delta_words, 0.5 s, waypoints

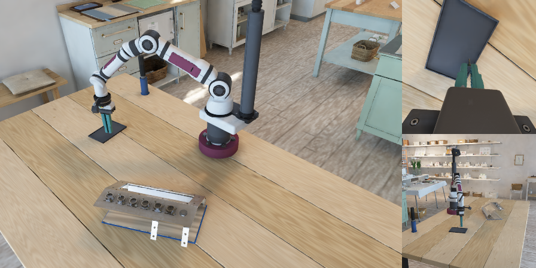R -410 813 1146, -1 100 -2, 98 0 -21, 6. Camera 850, 0 59 81, 100 0 0

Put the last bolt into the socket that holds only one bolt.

R right 87 up 67 near 162 tipnear 29 ccw 7 tipright 5 close 1
